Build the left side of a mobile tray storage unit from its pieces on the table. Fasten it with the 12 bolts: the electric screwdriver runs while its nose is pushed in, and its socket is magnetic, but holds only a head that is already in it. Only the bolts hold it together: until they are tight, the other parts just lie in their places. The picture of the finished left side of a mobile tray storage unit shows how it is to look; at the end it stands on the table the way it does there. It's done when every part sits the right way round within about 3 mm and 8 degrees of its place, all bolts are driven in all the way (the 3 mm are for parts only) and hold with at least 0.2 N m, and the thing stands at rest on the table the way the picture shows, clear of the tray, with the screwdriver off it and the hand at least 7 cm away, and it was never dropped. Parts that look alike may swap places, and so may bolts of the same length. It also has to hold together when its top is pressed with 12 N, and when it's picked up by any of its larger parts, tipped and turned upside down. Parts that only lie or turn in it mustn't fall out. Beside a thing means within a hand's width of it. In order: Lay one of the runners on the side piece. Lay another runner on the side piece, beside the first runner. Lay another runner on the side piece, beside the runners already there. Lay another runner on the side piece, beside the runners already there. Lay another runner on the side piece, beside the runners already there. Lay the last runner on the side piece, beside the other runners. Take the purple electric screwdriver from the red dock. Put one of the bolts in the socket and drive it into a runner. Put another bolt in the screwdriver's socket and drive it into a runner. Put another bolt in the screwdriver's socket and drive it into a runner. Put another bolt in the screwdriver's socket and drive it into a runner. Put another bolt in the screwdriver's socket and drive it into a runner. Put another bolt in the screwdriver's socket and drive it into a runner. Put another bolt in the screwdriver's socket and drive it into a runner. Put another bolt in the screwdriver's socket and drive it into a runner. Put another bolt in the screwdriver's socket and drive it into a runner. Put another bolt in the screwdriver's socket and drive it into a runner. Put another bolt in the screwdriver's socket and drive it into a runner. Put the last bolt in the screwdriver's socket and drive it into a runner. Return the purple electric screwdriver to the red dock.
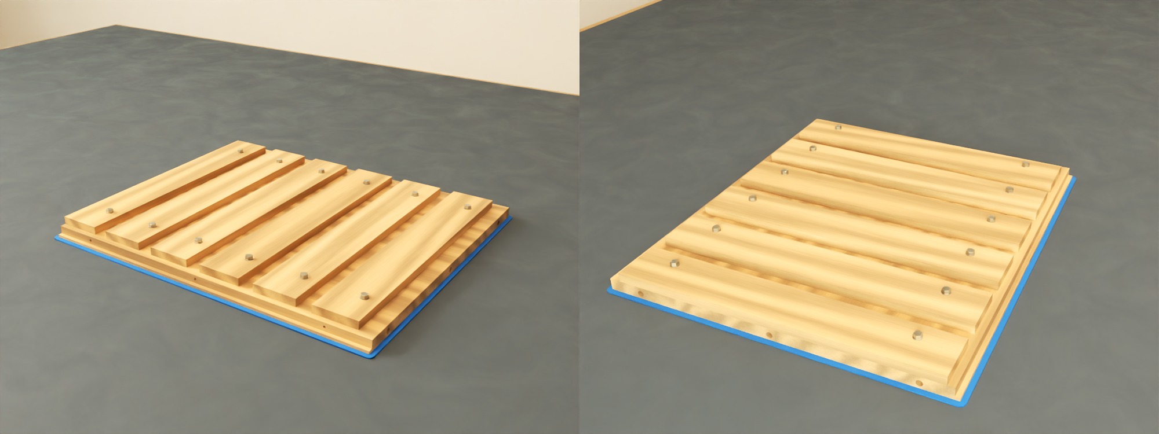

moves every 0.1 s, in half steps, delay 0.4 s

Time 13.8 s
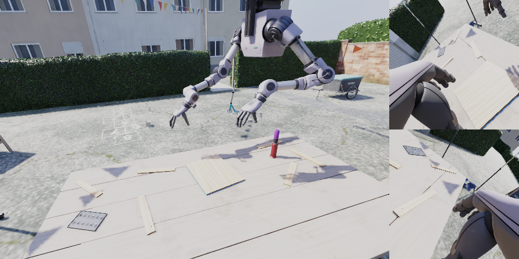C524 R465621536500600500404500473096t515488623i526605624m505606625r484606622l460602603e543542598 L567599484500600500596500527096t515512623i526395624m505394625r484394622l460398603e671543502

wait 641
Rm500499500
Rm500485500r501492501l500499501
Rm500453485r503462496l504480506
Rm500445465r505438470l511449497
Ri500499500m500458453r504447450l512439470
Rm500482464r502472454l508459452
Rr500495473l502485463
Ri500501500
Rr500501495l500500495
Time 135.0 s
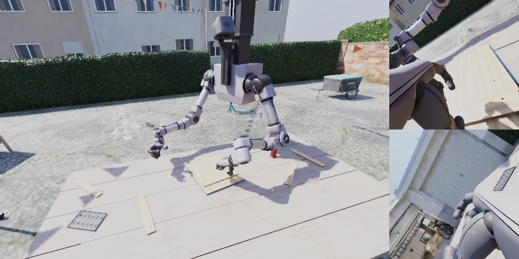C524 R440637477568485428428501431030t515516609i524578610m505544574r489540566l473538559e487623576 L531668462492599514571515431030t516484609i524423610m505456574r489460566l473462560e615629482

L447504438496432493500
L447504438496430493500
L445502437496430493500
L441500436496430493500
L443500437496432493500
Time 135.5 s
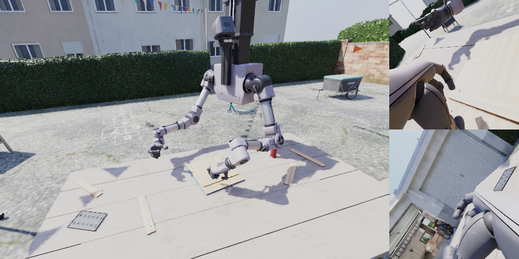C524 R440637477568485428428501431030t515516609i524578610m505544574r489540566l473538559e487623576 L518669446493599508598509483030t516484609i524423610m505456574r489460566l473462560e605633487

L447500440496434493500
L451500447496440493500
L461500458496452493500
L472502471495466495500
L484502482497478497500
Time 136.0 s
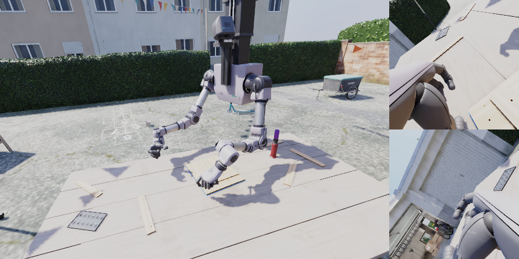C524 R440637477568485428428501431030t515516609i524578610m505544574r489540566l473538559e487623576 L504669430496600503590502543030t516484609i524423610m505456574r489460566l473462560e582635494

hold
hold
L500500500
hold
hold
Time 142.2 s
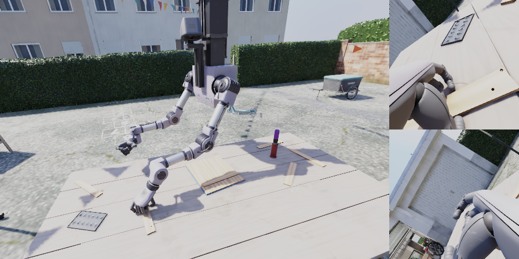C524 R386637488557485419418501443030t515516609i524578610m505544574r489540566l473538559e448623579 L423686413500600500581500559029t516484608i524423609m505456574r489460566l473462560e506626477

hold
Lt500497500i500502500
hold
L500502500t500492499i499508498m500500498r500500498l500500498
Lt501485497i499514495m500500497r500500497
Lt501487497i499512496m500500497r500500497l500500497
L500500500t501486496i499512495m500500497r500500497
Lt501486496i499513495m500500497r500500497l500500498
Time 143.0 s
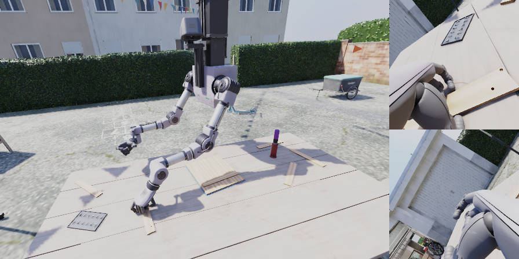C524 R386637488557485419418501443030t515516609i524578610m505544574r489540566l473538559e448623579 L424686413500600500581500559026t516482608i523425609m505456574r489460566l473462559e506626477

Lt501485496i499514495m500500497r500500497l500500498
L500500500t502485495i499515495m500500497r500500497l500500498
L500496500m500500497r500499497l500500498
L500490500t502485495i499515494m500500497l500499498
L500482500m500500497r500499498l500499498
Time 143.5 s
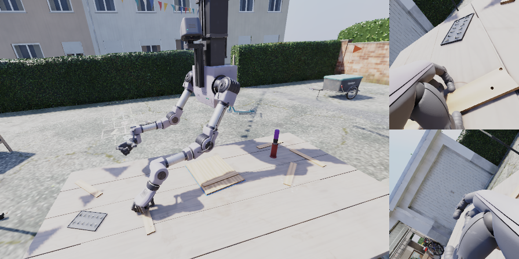C524 R386637488557485419418501443030t515516609i524578610m505544574r489540566l473538559e448623579 L424686413500600500581500559019t515477608i523430608m505456569r489460561l473462556e506626477

L500476500r500499498l500499498
L500466500m500499498l500499498
L500460500r500499499
L500456500r500499499l500499499
L498454500
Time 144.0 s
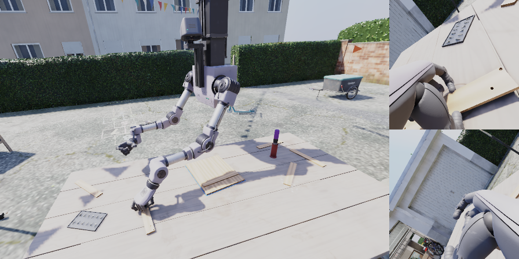C524 R386637488557485419418501443030t515516609i524578610m505544574r489540566l473538559e448623579 L424681414500600500581500559018t515476609i523430609m505456564r488458557l473461552e506627477

L498456500
L499464498
L500480498
hold
hold
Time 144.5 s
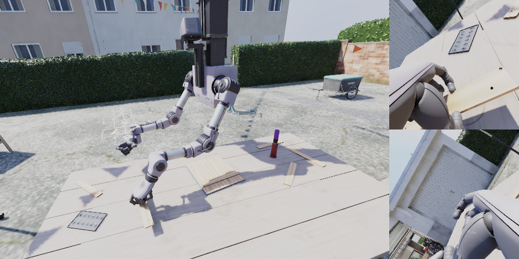C524 R386637488557485419418501443030t515516609i524578610m505544574r489540566l473538559e448623579 L424671414500600500581500559019t515476609i523430609m505455563r488457555l472460551e507627477

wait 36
Lt503485494
hold
R498502500500502498500 L494496507504500501500
R497504497499504496500 L488490516507500504500
R495506497498504493500 L478482530515500508500
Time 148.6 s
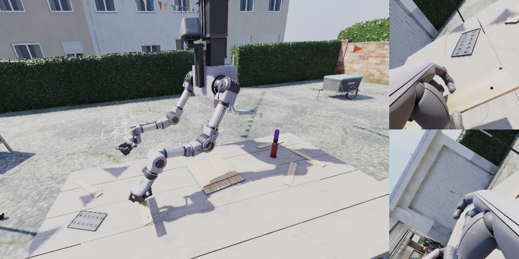C524 R386637488557485419418501443030t515516609i524578610m505544574r489540566l473538559e448623579 L424669413500600500581500559019t515476609i523430609m505455563r488457555l472460551e507626477

R495506497498504491500 L471474542524500510500
R491508494498506489500 L461464556532500514500
R490510491499508487500 L455458567535500515500
R488512491499510485500 L451460573539500516500
R488512491498510483500 L447462574541500516500
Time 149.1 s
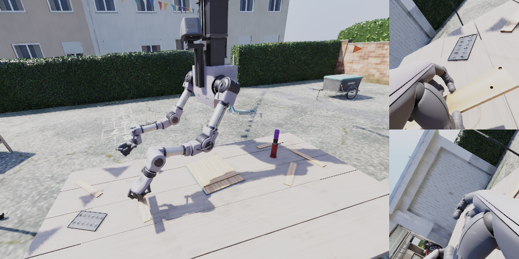C524 R385638487554482418417504445030t515516609i524578610m505544574r489540566l473538559e448623579 L420665420496599511581497559019t516476608i523430609m505455563r488457555l472460551e505626477

R490510489497510485500 L448462572541500516500
R491508487497510485500 L446460569539500518500
R493508486499508485500 L446460569539500518500
R494508484499508487500 L448462570541500516500
R496504485498506491500 L448462572541500516500
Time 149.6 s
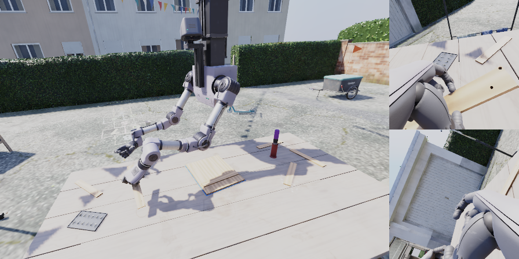C524 R382640485544474414414514451030t515516609i524578610m505544574r489540566l473538559e448623577 L407655439483589543582489556019t516476608i523430609m505455563r488457555l472460551e500624479

R497500487499504494500 L446462571539498518500
R500500490499504496500 L443462575539498518500
R502500490501504496500 L445466573539500516500
R502500490 L454470563535500515500
R502496492 L463474549530500513500
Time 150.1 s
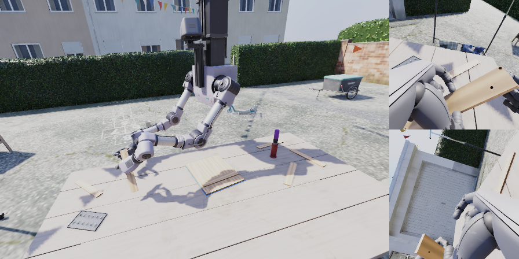C524 R380641481536469412413522456030t515516609i524578610m505544574r489540566l473538559e449622575 L391643461470562573584481551019t516476608i523430609m505455563r488457555l472460551e494621483

L472480538522498510500
R500498498 L482488524513498505500
L491496512507500504500
hold
R500500498
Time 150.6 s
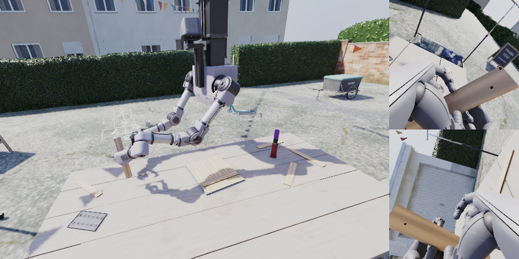C524 R380641479534468412412523458030t515516609i524578610m505544574r489540566l473538559e450623573 L381635475465538586586477545019t516476608i523430609m505455563r488457555l472460551e490619487

hold
hold
hold
hold
Lt502485495
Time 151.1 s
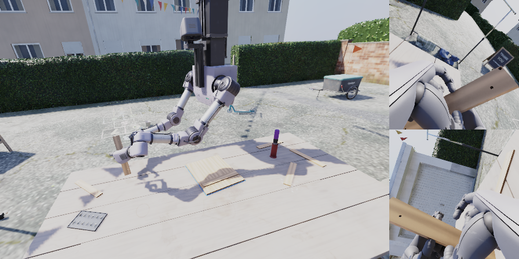C524 R381641479534468412412523458030t515516609i524578610m505544574r489540566l473538559e450623573 L380635476464535587587477545019t516476608i523430609m505455563r488457555l472460551e490619487

hold
hold
Li499515493
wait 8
R501500496
R502498492498500500500
R501498486 L500500500
R502496482
R505494481
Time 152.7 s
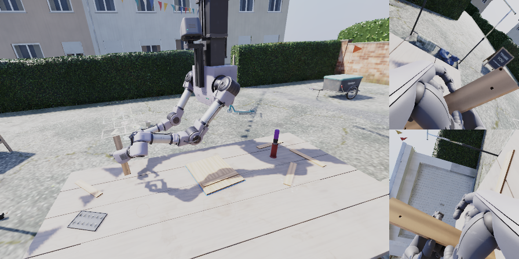C524 R381641479534469411412523458030t515516609i524578610m505544574r489540566l473538559e450623573 L380635477464535587587477545019t515476609i523430609m505455563r488457555l472460551e490619487

R507492479
R507494481
R504496484
R502498490 Lt503485494
R501498494
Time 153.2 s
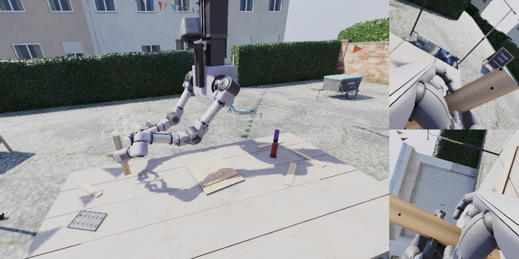C524 R381640475534468412412523458030t515516609i524578610m505544574r489540566l473538559e449621570 L380635477464535587587477545019t515476609i523430609m505455563r488457555l472460551e490619487

hold
hold
Ri500499500
Rt500504500i500496500
Ri499495500
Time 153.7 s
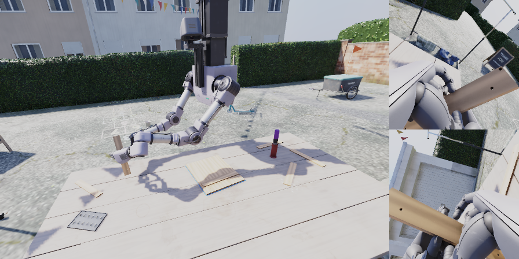C524 R382639472534468412412523458030t515516609i524578610m505544574r489540566l473538559e450620569 L380635477464535587587477545019t515476609i523430609m505455563r488457555l472460551e490619487

hold
Rt500503499i500498499
Rt500505499i500497499m500500497r500500497l500500498
hold
Ri500497499m500500497r500500497l500500497
Rm500500497r500500497
Rt501504499i500497499m500500497r500500497l500500498
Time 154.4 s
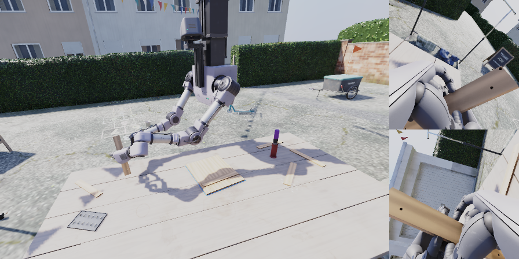C524 R382639472534468412412523458023t515520608i523572609m505544574r489540566l473538559e450620569 L380635477464535587587477545019t515476609i523430609m505455563r488457555l472460551e490619487

Rm500500497r500500497l500500498
Rm500500497r500501497l500500498
Rm500500497l500501498
hold
Rm500501498r500501499l500501499
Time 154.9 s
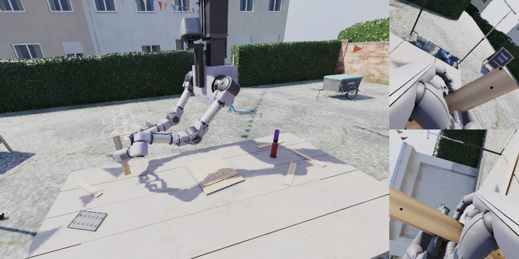C524 R382639472534468412412523458020t516522608i523571609m505544568r489540560l473538555e450620569 L380635477464535587587477545019t515476608i523430609m505455563r488457555l472460551e490619487

Rt500506499i499495499l500501499 Lt503487495i499514494
Rt500509498i499492498 Lt503488496i499513495
R498502500t501511497i499490497m500500499r500501499l500501499 Lt503489496i499512495
Rt501511497l500501499
R500500500500502500500m500500499r500501499l500501499 Lt501493498i499508497
Rr500500499 Lt501498500i500502500
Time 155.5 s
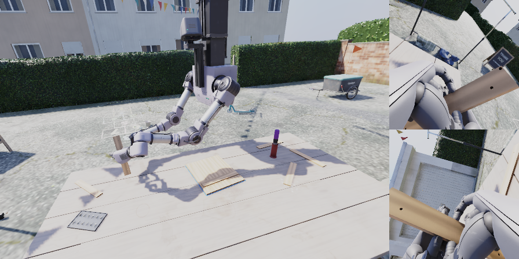C524 R382639472534468412412523458020t515523608i523570609m505545564r488542558l473539553e450620569 L380635477464535587587477545019t515476609i523430609m505455563r488457555l472460551e490619487

Rt502511497r500500499l500500499 Lt500501500i500499500
R500500500m500500499
Ri499490496 Lt500502500
Lt500502500i500498500
Lt500504500i500495500
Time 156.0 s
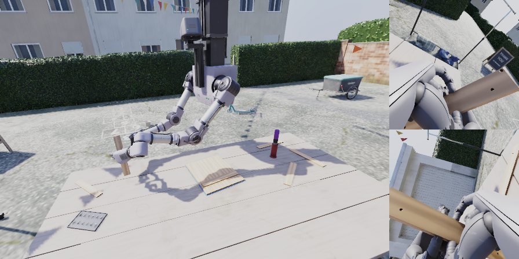C524 R382639472533468411412523458019t514524608i523570609m505545563r488543556l472540551e450621569 L380635476464535587587477545019t515477609i523429609m505455563r488457555l472460551e490619487

Lt500506500i501493501m500501504r500501504l500501503
Li500496500m500502507r500501505l500501504
Lt500504500m500502508r500501505l500501504
Lm500500506r500501506l500501505
Lm500499504r500501505
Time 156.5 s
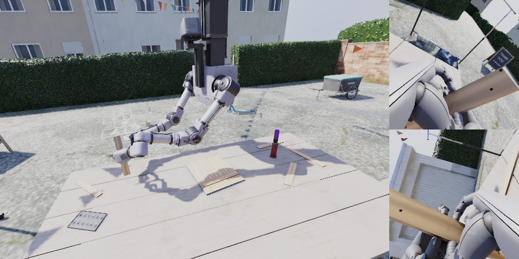C524 R382639472533468411412523458019t514524608i523570609m505545562r488543556l472540551e450621569 L380635477464535587587477545026t515481609i524424610m505456564r488458556l472460551e490619487

Lm500499503r500501504l500501504
L500500498
L504500493
L508496485r500500501
L513492479
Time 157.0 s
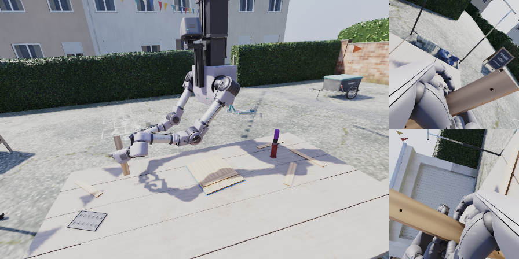C524 R382639472533468412412523458019t514524608i523570609m505545562r488543556l472540551e450621569 L380635477464535587587477545030t515485609i524423609m505457573r489459565l473462558e490619487

L524484469
L534480463
Rt503511497 L538476462
L537476468
L528482476
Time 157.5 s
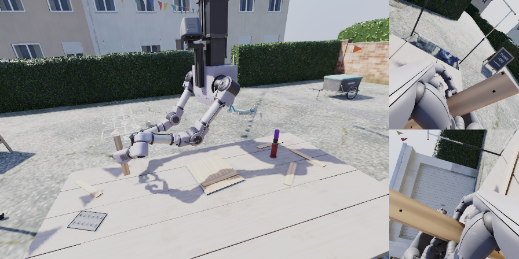C524 R382639472533468411412523458019t514524608i523570609m505545562r488543556l472540551e450621569 L384633471464535587586477545030t515485609i524423609m505456574r489460566l473462560e492619484

L520488484
L510494492
hold
L500500500
hold
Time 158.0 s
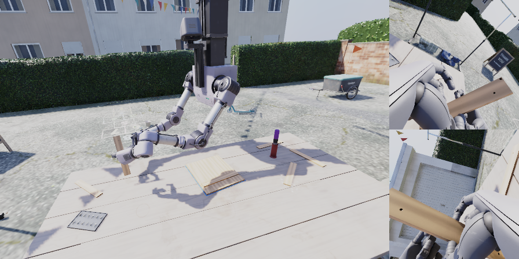C524 R382639472533468411412523458019t515523608i523570609m505545562r488543556l472540551e450621569 L391628464464535587586477545030t515485609i524423609m505456574r489460566l473462560e497622479

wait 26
R501498506501498502500
R501494515504498509500
R500492533512496519500
R502490552519494531500
R505488571524492543500
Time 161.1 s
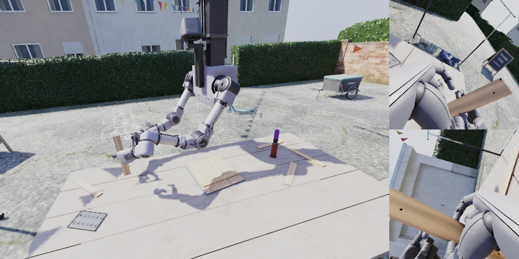C524 R382639472534468412412523458019t515523608i523570609m505545562r488543556l472540551e450621569 L391628464464535587587477545030t515485609i524423609m505456574r489460566l473462560e498622478

R506488586529488550500
R506494592532486555500
R507500596536484556500
R510508595538484555500
R512514595540482555500
